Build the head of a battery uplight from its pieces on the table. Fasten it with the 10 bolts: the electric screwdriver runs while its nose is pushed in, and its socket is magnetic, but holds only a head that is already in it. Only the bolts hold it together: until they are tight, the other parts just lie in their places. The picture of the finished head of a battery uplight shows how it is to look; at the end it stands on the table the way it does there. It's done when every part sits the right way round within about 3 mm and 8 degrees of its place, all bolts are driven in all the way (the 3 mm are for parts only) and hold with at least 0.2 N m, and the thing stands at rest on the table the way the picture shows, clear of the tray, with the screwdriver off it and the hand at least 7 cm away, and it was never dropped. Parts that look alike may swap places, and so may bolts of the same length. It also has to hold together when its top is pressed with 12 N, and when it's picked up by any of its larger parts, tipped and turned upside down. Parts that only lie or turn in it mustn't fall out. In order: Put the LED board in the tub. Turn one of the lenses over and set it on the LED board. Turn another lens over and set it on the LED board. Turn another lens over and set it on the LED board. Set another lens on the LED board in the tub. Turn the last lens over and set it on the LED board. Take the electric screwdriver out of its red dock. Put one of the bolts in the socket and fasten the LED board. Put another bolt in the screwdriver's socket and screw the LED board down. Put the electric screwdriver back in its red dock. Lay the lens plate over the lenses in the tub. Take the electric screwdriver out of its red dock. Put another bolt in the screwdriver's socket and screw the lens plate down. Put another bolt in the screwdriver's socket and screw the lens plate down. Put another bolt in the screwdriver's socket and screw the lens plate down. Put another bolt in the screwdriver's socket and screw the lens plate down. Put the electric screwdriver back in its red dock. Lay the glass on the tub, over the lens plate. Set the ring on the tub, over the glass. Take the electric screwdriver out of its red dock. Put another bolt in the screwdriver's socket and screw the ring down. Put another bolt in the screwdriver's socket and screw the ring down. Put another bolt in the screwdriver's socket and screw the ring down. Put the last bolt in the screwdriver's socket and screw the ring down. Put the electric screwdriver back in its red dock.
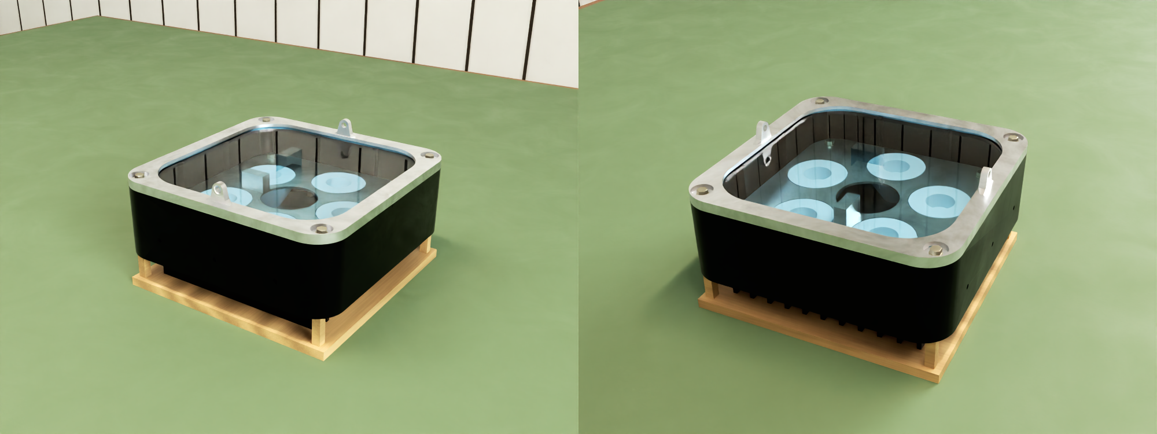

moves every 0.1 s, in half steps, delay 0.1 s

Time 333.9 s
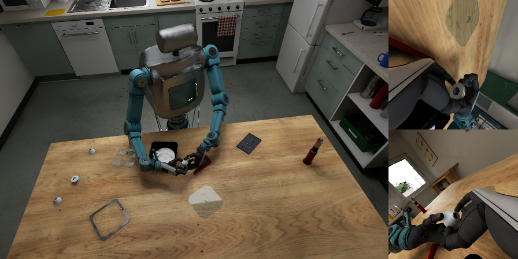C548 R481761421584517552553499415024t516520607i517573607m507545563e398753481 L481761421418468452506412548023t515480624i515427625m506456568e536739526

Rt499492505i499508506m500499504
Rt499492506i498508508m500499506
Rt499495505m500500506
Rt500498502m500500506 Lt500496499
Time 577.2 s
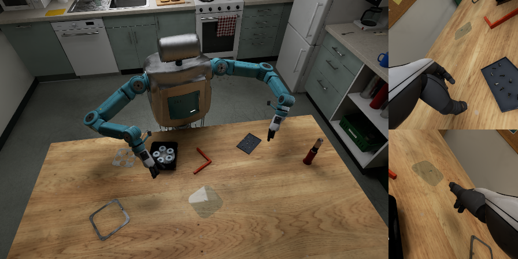C548 R442751405500600500557500418000t565595580i523581605m505584611e361715459 L609754463499600498544502590032t515485624i515421625m506457574e604705552

B517570517
B517569517
B516568517
B516566516
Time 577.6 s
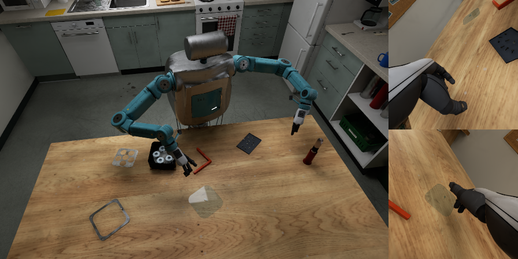C548 R482751407500600500562500421000t565595580i523581605m505584611e398715457 L645754474499600498539502592032t515485624i515421625m506457574e635705563

B516564515
B515562515
B515560515
B514558515
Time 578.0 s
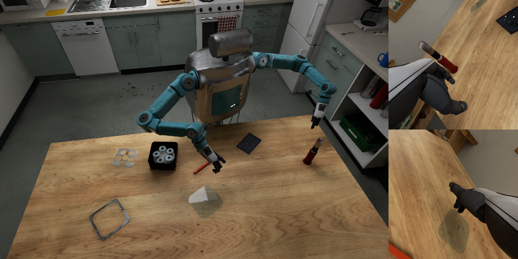C548 R518751411500600500565500424000t565595580i523581605m505584611e432715457 L677754486499600498535502594032t515485624i515421625m506457574e664705574

B513555514
B513552513
B512549512
B511545511
